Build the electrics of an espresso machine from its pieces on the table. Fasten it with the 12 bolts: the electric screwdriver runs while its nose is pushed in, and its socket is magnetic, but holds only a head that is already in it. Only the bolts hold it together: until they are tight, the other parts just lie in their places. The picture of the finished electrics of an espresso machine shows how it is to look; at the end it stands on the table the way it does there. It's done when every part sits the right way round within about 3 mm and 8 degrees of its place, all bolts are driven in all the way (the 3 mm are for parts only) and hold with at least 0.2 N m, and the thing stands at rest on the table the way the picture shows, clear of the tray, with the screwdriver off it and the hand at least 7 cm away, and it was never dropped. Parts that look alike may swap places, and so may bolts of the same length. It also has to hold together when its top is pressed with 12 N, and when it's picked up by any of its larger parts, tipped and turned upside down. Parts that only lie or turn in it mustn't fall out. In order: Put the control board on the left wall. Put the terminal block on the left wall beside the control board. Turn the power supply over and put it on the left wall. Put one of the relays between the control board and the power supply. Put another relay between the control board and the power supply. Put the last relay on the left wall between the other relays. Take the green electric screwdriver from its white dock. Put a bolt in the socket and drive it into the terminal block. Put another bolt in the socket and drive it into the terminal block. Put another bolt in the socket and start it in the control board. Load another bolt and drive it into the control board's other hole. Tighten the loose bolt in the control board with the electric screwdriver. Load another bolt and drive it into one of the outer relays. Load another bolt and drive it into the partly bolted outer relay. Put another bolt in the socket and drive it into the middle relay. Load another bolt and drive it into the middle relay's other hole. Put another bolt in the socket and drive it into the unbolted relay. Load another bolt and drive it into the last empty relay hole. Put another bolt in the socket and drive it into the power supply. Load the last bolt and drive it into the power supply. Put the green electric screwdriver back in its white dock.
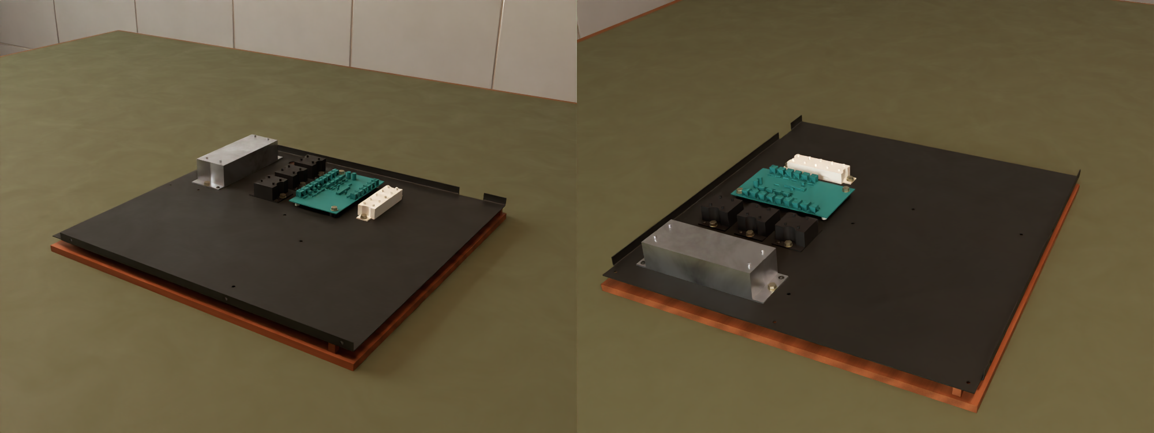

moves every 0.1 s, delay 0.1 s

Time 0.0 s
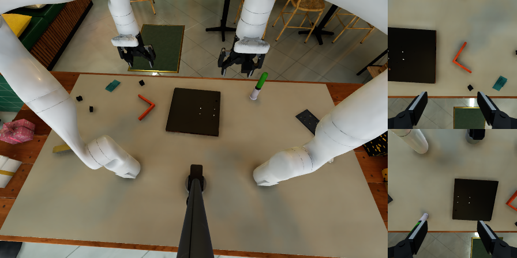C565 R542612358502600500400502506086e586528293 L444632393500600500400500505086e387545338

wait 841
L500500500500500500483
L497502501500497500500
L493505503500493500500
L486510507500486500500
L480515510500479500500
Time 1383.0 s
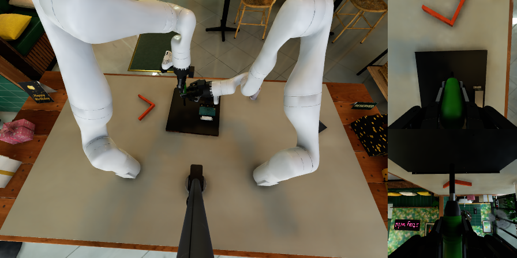C565 R489664381408535515484501401031e572560355 L489655379496600502514499599037e454537322

R499499499
hold
L500500500
L500497500
L500492500
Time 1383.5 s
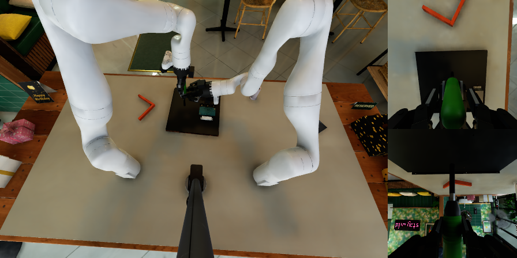C565 R488664381408535515484500401031e572560356 L489655379496600502514499599056e454537322

L501484500
L500479499
L495481499
L488487499
L477500500
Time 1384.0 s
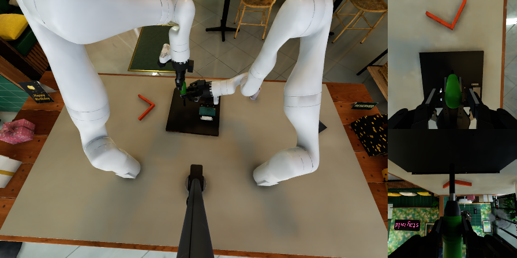C565 R488664381407535515484500401031e572560356 L487647379496600502514499599055e451535319

L467511501500500499500
L459521501499500499500
L457524501500500498500
L455526500
L455525500500500499500
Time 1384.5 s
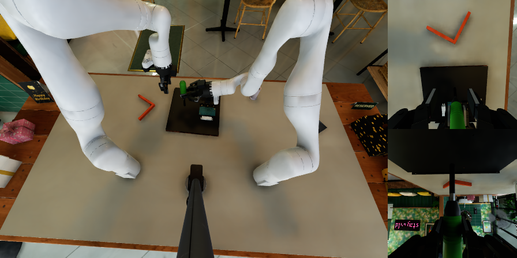C565 R488664381408535515484500401031e572560356 L468655380498600501514499599056e444533319

L455525499
L455525499500500499500
L458524499
R501499500 L463521499500499499500
R504495501 L475515499
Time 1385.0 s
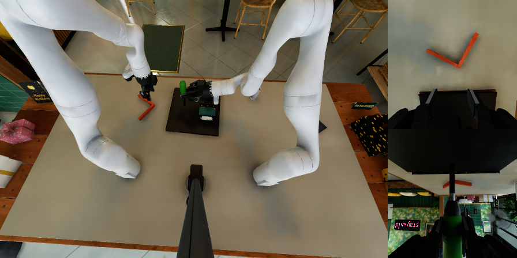C565 R488664381408535515484500401031e572560356 L444669380500600501514499599056e438534324

R508488502500501500500 L484508500
R517479504 L494503500
R526472505500501500500 L498501500
R536470509500502500500
R540472509
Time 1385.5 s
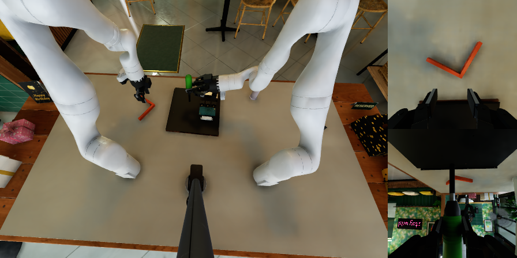C565 R498654383408535517482500402031e577553349 L438672380500600501514499599056e436535327

R545478512500501500500
R547484513500502501500
R549490512500502501500e521498496
R552494511500502501500
R553496511500502501500
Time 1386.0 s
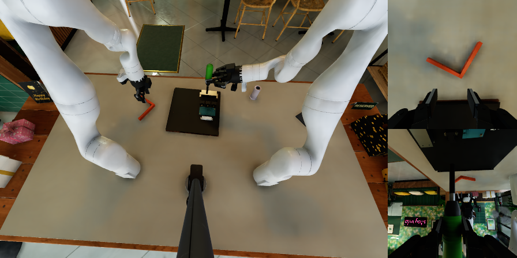C565 R523645388409535521478500402031e590546341 L438672380500600501514499599056e436535327

R553498511500502500500
R552499511500502500500
R552501511500502501500
R552503511500502501500
R552503512500502500500
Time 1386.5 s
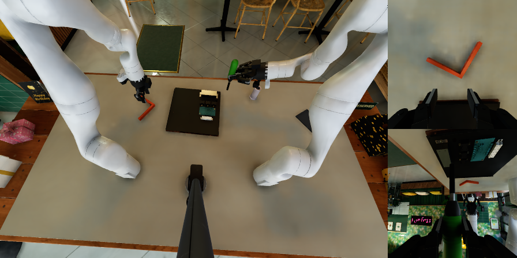C565 R551645394410535525474501403031e603548341 L438672380500600501514499599056e436535327

R552503513500502500500
R552503513500502501500
R552504512500502501500
R551503512500503500500
R546503511
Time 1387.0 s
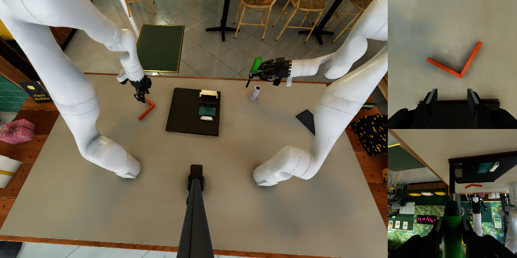C565 R580646400411535528470500405031e618555345 L438672380500600501514499599056e436535327

R541504511500502500500e520516508
R530504508
R519501505500501501500
R508499502
hold
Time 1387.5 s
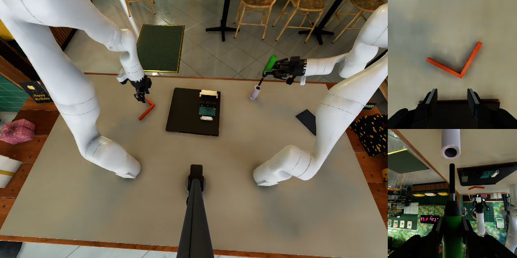C565 R597648404411535530468500405031e627562348 L438672380500600501514499599056e436535327

hold
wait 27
R500500500
R501503500
R501507500
R501513500
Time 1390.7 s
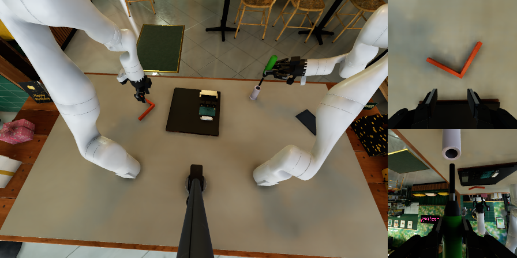C565 R597648404411535530468500405031e628563348 L438672380500600501514499599056e436535327

R501518500
R501524500
R501527500
R500527500
R500526500
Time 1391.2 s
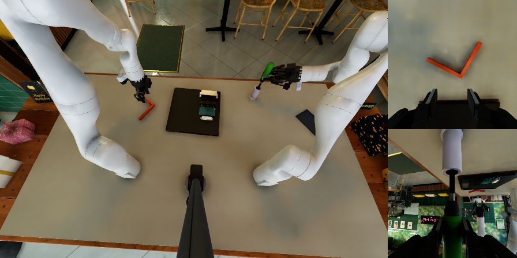C565 R597659404411534530468500405031e631570352 L438672380500600501514499599056e436535327

R500522500
R500517500
R501512500
R500510500
R500508500
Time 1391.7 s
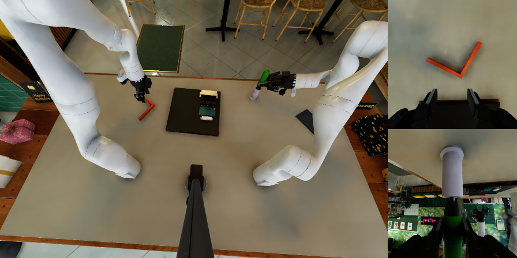C565 R597670404411534530468500405031e635577356 L438672380500600501514499599056e436535327

R500506500
R500504500
R501502500
R501501500
hold
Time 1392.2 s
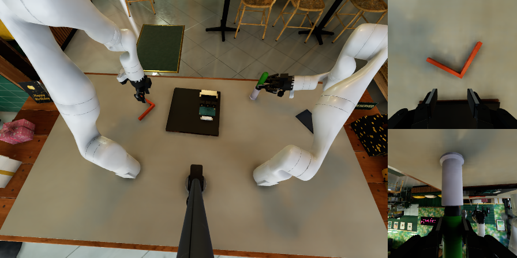C565 R597673404411534530468500405031e636580358 L438672380500600501514499599056e436535327

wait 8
R501501500501500500529
hold
hold
hold
hold
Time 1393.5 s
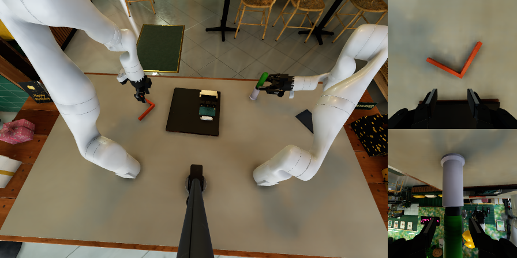C565 R597674404411534531468500405061e636580358 L438672380500600501514499599056e436535327

R502499499e497500501
R504498498
R510497497
R515494496
R522492494
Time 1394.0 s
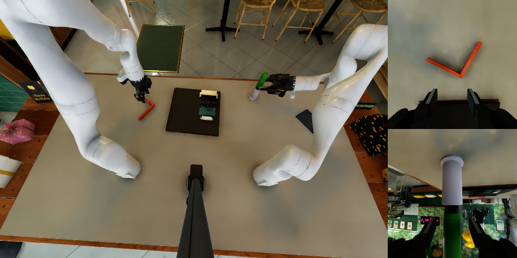C565 R599673403411534530468500405060e636580357 L438672380500600501514499599056e436535327

R524491492
R524491492
R520492493
R515494496
R510497497
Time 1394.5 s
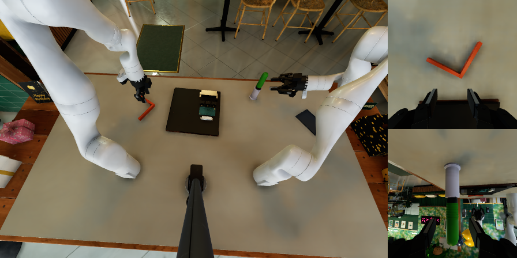C565 R611668399411534531468500405060e642579353 L438672380500600501514499599056e436535327

R504498498
hold
hold
hold
hold
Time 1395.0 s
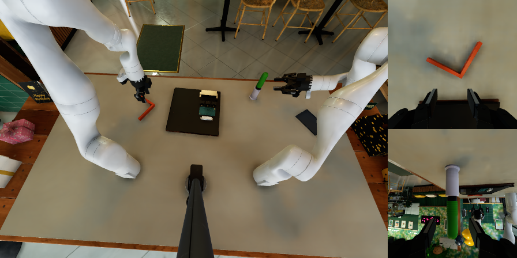C565 R614667398411534531468500405060e643579352 L438672380500600501514499599056e436535327

hold
hold
hold
hold
hold
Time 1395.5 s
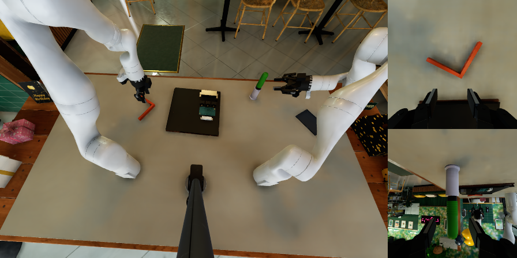C565 R614667398411534531468500405060e643579352 L438672380500600501514499599056e436535327

hold
hold
hold
hold
hold
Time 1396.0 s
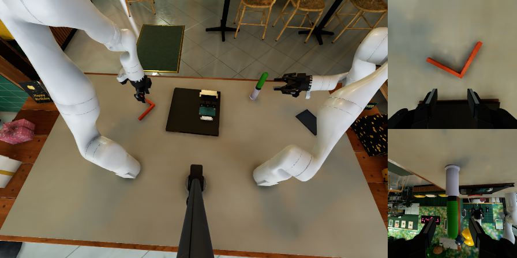C565 R614667398411534531468500405060e643579352 L438672380500600501514499599056e436535327

done
